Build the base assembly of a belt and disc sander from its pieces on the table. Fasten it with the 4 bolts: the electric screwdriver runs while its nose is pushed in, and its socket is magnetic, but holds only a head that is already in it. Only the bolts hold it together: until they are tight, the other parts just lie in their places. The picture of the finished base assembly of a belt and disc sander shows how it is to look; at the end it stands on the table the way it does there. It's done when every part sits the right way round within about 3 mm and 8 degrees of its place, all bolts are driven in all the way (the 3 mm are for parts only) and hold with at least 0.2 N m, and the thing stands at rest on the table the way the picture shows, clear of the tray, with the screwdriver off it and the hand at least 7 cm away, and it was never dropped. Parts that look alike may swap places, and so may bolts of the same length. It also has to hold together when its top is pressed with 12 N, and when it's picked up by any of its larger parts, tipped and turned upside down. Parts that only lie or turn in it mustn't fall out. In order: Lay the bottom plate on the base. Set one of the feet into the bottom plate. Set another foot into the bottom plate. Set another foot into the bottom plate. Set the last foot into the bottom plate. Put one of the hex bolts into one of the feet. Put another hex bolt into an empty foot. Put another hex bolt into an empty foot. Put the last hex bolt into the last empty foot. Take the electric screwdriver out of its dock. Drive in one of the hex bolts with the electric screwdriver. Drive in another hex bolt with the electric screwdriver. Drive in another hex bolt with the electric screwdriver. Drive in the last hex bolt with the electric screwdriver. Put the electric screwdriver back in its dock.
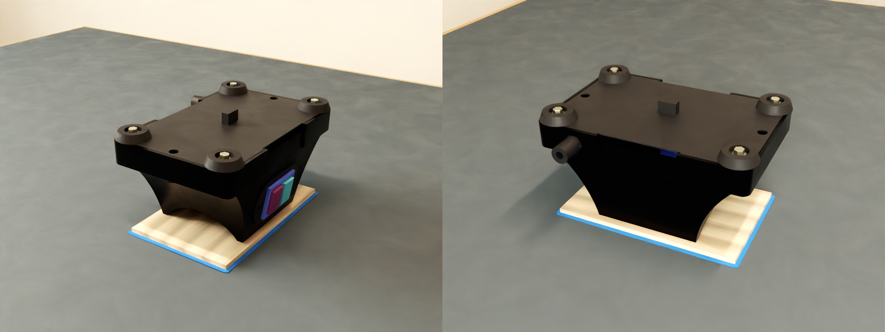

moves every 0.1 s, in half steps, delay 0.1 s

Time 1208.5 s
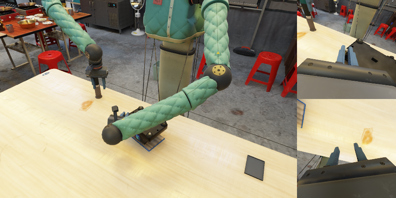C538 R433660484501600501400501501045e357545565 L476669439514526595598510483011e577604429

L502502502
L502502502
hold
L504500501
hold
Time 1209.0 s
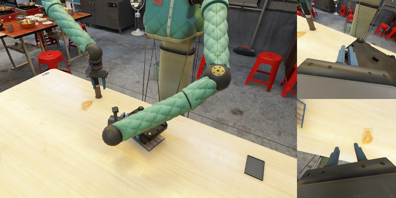C538 R433660484501600501400501501045e357545565 L476670439514526595598510483011e577604430

hold
hold
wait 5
L502498502500500500515
L502498502500500500507
hold
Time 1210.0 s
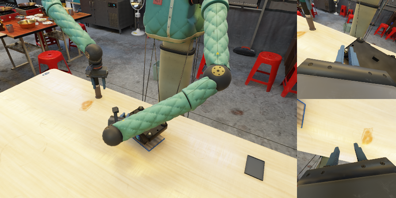C538 R433660484501600501400501501045e357545565 L476670439514526595598510483024e577604430

hold
hold
hold
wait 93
R502498502500500500504
R501494508500498500500 L502496500
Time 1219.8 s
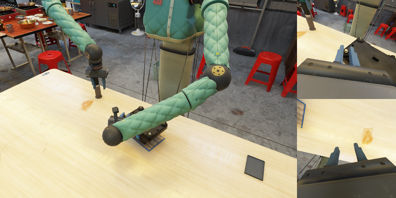C538 R433660484501600501400501501045e357545565 L476670439514526595598510483018e577604430

R498488516500492500500 L502496498
R490480533500482500500 L501492494
R482472551500474500504 L501490490
R476464567500466500500 L500486486
R470460580500458500503e481470577 L500484484
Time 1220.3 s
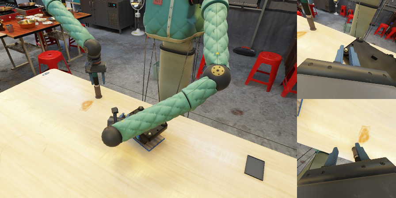C538 R429656492501600501401502485053e354542573 L476669437514526595598510483018e576604429

R467456587500454502500 L509484479496500500500e481486494
R470456584500454502500 L523486477492498499500
R473462578502458500500 L545490474486498498500
R478460563502464500503 L561488472478498499500
R482472553502472500500e498500567 L579496472471496498500
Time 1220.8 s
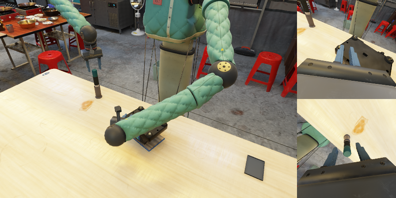C538 R420645514501600501415501447059e350536601 L482665431513534593598507483018e581599427

R488480534500482500500 L587494473467496496500e580458482
R494488519502490500500e499512520 L593494470467496496500
L593492468468494498500e584450494
Re500508488 L591500472468494498500
R502500500 L591498472466494498500
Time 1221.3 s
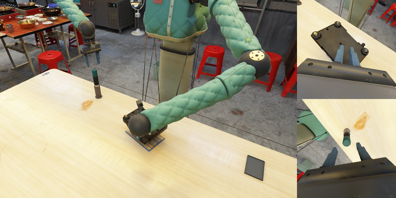C538 R417642521501600502423502437059e349537614 L506665423510560579599500487018e606586422

L589488469466494500500
L591492472468494498500e580458512
L590492475469492498500
L589490473468492500500
L589490473468492500500
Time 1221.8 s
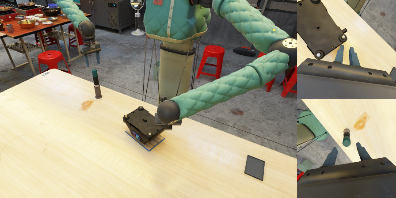C538 R418641520501600502422502437059e349536614 L530663415507582557600496494018e634575425

L591488470468492500500
L593490468466492502500e579464532
L591490470466490502500
L591486470468490502500
L589486471468492502500
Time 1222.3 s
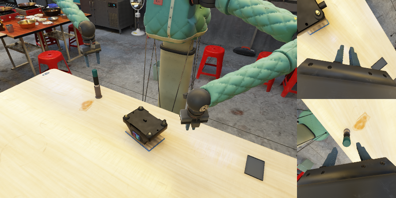C538 R418642520501600502422502437059e349536614 L555661407501596529600497504018e660565436

L583486471470492504500
L576488476474492503500
L556492483480494502500
L535494490486496502500
L519496494492498501500
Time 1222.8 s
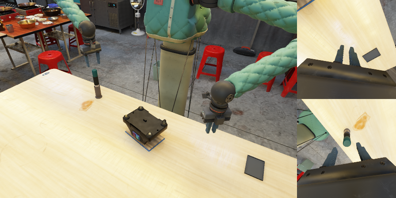C538 R418641520501600502422502437059e349536614 L575659400497600506599502511018e679558449

L506496499
hold
hold
hold
hold
hold
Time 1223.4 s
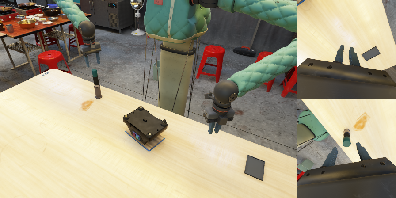C538 R418642520501600502422502437059e349536613 L576659399497600503599503511018e681557451

hold
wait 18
R499502504498500500496
R499510504
R499522504500500500489
R499538504
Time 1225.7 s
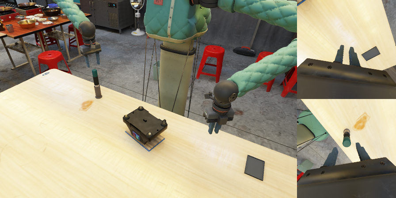C538 R418643520501600501422501437055e349537614 L576659399497600503599503511018e681557450

R499550504
R499554504
R498550502498500502500e500540484
R500548502e500546488 Le489498489
R500548504500500500503
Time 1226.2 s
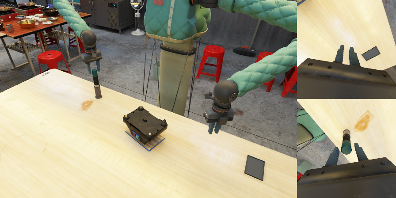C538 R417656520500600502422501437048e349544610 L576659399497600503599503511018e681557451

R499544504
R499542504498500500495
R498526502
R498514502
R500506504
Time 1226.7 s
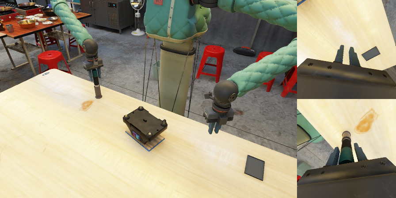C538 R417668521500600501422501437046e349551608 L576659399497600503599503511018e681556450

hold
hold
R498498502500500500460
R498498502500500500460
R500498502500500500460
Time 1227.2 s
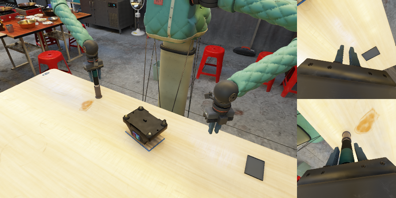C538 R417669521500600501422501437040e350551608 L576659399497600503599503511018e681556450

hold
hold
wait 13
R500496502
R500488502
R500472502
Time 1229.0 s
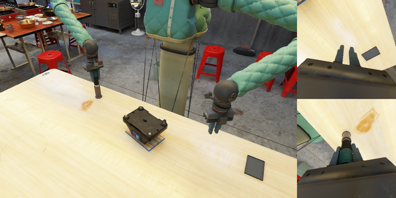C538 R417668521500600501422501437032e350551607 L576659399497600503599503511018e681556450

R499454504
R499440504e499474508
R500432502
R502426500
R502422502e499470510 L500496502
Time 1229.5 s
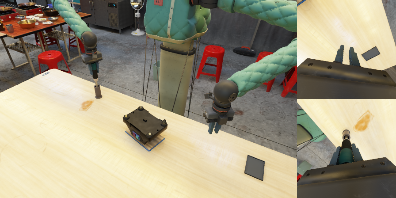C538 R417654521500600501422501437032e349546612 L576659399497600503599503511018e681557450

R504424500
R509426491
R515434478
R528450462e500476437
R539466445
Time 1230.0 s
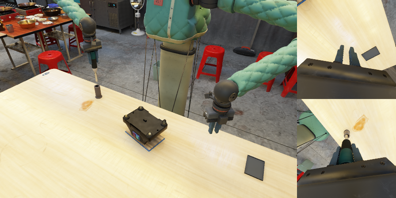C538 R420635517500600501422501437032e349539614 L577659399497600503599503511018e681557450

R548484432
R553496425e511496380
R557494422 Le493508493
R553494427e522498386
R552498429 Le493514495
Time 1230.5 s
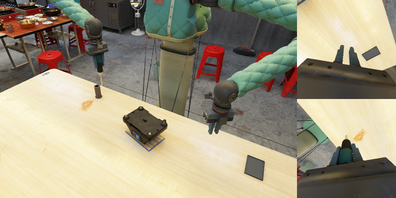C538 R434633497500600502422501437032e351536586 L576659399497600504599503511018e681555450

R549496427e531498393
R551506427
R553498421
R553502423e544508398
R553502423
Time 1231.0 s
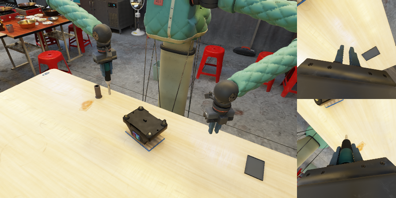C538 R448634475500600502422501437032e360537558 L576659399497600503599503511018e682557451

R555500423
R557500424e553514409
R557498424
R556496429
R546496436
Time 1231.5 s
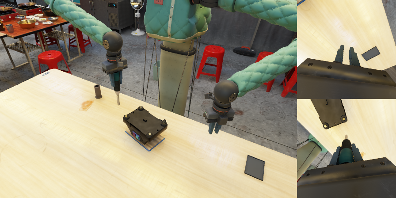C538 R464635453500600502422501437032e373539534 L577659399497600503599503511018e681556450

R536496447e545508442
R522496467
R512494480
R503496494
hold
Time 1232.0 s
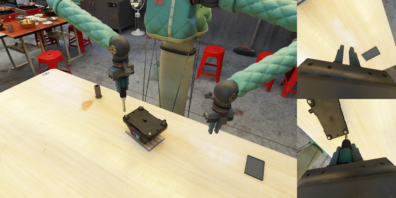C538 R471635442500600501422501437032e382540522 L576659399497600503599503511018e681556450

hold
hold
hold
hold
hold
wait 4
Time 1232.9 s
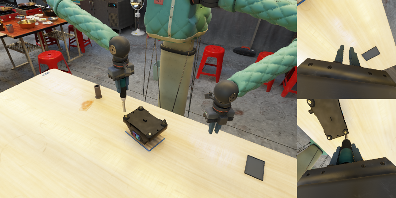C538 R471635442500600501422501437032e382540522 L576659399497600503599503511018e681556450

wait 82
R502496502
R506500501500500502500
R508502499502498504500
R508500499502498504500
R508500499500500504500
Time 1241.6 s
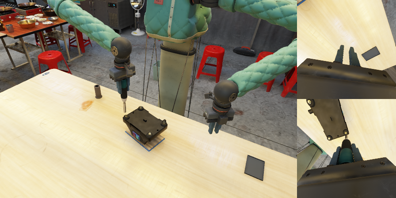C538 R473636441498600503423500436032e383540520 L576659399497600503599503511018e681556450

R508500501499500506500
R506500501
R506498501500500504500
R508500499502500504500
R510500499500500504500
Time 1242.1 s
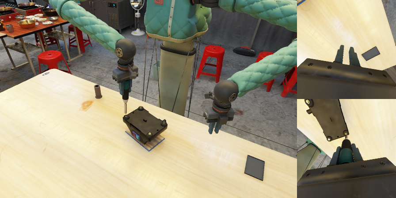C538 R475637440494600503423497436032e386539517 L576659399497600503599503511018e681556450

R508500499500500504500
R506498499500500504500
R508500499500500504500
R508500499500500504500
R508502499500500504500
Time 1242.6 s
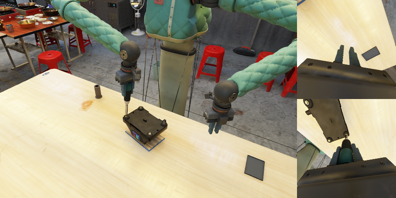C538 R477638439490599504423495436032e390539513 L576659399497600503599503511018e681556450

R506502499500500504500
R502502502
R500502502
R498502502
R499500504
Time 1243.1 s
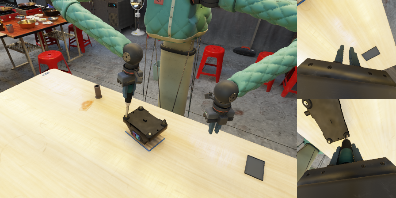C538 R478640438488599505423494436032e392540511 L576659399497600503599503511018e681556450

R497502504
R495502505
R495500505
R495500505
R495500505
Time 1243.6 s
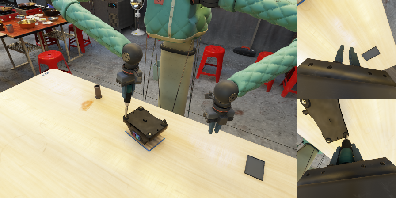C538 R477640438487599504423493436032e392540511 L576659399497600503599503511018e681556450

R493502505
R491502505500500498500
R489500505500500496500
R487500506499502494500
R487500506499502494500
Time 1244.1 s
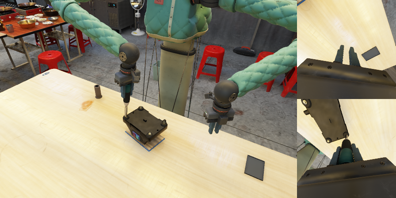C538 R476640439491600503423496436032e390541513 L577659399497600503599503511018e681556450

R487500506499500494500
R487502506499500494500
R491502507499500494500
R489502507497500494500
R489502507499500492500
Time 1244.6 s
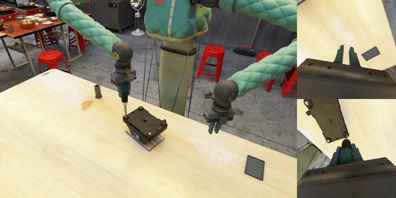C538 R473640439499600502423500436032e385543518 L576659399497600503599503511018e681556450

R489502505499500492500
R489502507499500494500
R491502505499500492500
R491504505499500494500
R491504505497500494500
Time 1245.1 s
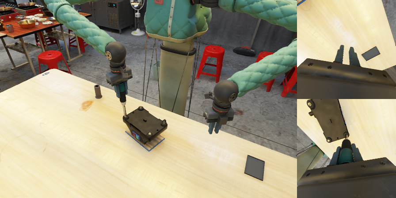C538 R471640440507600501423506436032e380546523 L576659399497600503599503511018e681556450

R489504507497500492500
R489504505497500492500e495512507
R491504505499500494500
R495502505500500496500
R497500504500500498500
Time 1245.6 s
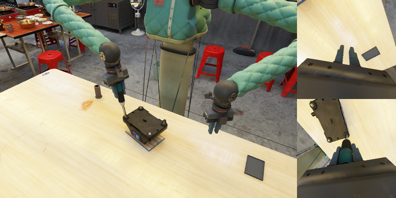C538 R468641440514599499424510436032e377548528 L576659399497600503599503511018e682557451

R499502504
R500502504
R504502503500502504500
R508500503501502506500
R508500501501500508500
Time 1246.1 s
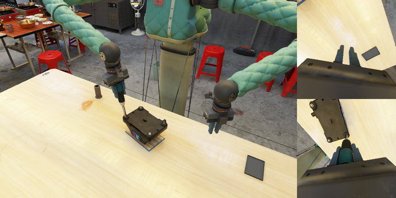C538 R469641440513599499423509436032e377548528 L576659399497600503599503511018e682557451

R508498501501500508500
R508500503501500508500
R506500503501500508500
R506500501503500506500
R506500501503500506500
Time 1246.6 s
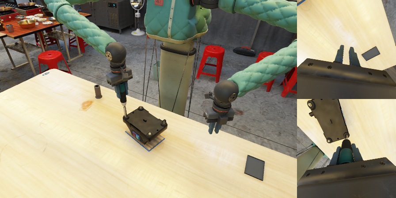C538 R471641440506600500423505436032e380545524 L577659399497600503599503511018e682557451

R508500503501500508500
R510500503501500508500
R506502503501500506500
R504504503
R500506504
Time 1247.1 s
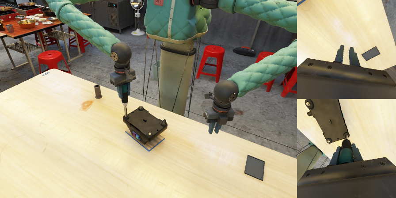C538 R473641439500600501423501437032e384544519 L577659399497600503599503511018e682557451

R500506504
R499506504
R500506504
R500506502
R500506502
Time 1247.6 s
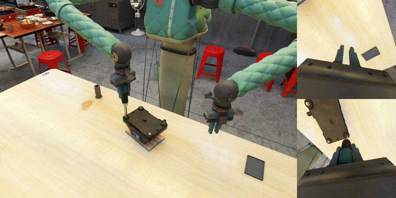C538 R473642439500600501423501437032e384544519 L576659399497600503599503511018e681557451

R500506504500500500500
hold
hold
hold
R499506504
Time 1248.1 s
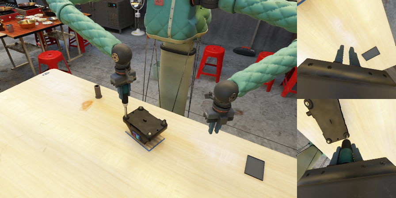C538 R474642439500600502423501436032e385544518 L577659399497600503599503511018e681557451

hold
R499506504
R500506504
hold
R500506504
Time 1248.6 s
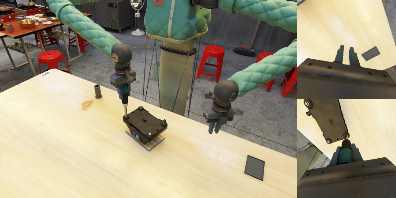C538 R474642439500600502423501436032e385544518 L576659399497600503599503511018e681557451

R499508504
hold
hold
hold
R499508504
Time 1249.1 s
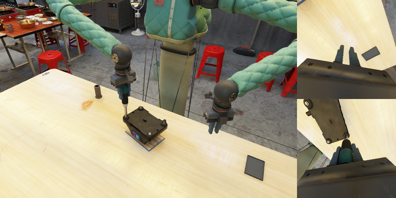C538 R474643439500600502423501436032e385545518 L576659399497600503599503511018e681557450

hold
R500508504
R500510504
hold
R498510502
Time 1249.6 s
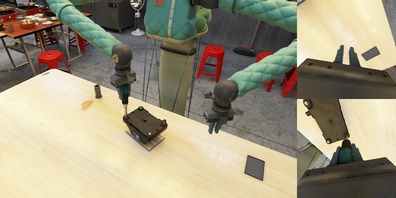C538 R474643439500600502423501436032e385545518 L577659399497600503599503511018e681557450

hold
hold
hold
R499508504
hold
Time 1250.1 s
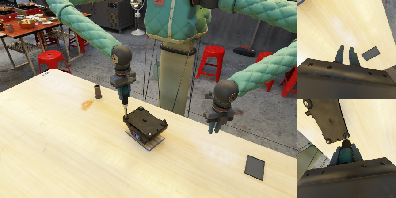C538 R474643439500600502423501436032e385545518 L576659399497600503599503511018e681557450

hold
hold
hold
hold
hold
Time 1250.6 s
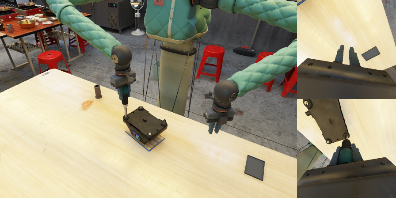C538 R474643439500600502423501436032e385545518 L576659399497600503599503511018e681557450

hold
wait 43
R499504504
R499500504
R500492504
R500486504
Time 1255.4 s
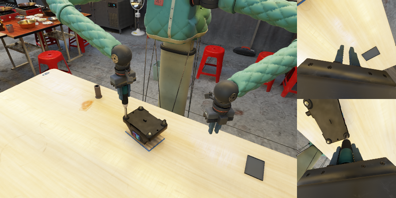C538 R474643439500600502423501436032e385545518 L576659399497600503599503511018e681557450

R500480504
R500468502
R507464495
R515472488
R529478474
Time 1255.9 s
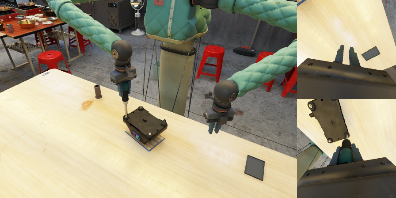C538 R475637438500600502423501436032e385542518 L576659399497600503599503511018e682557451

R543484460
R556490451
R562494444
R565494439e577512436
R561494442
